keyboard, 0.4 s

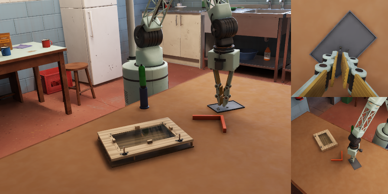R 336 530 1329, 3 100 5, 81 0 -59, 10. Base. Camera 574, -2 35 94, 100 5 0

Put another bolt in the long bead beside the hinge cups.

> d2 r7 w2 k3 q9 j3
